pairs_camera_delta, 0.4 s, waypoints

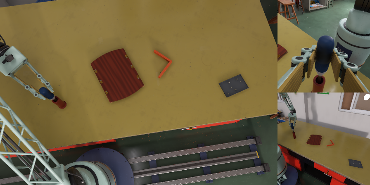R -449 -1 1054, 67 70 26, -66 72 -22, 35. Base. Camera 1235, -1 -30 -95

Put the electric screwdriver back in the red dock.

position x=+0 y=+12 z=+41 rotation rx=+0.8 ry=-0.8 rz=+0.2 grip=-9 | base forward=+0 left=+0 turn_left=+0.0
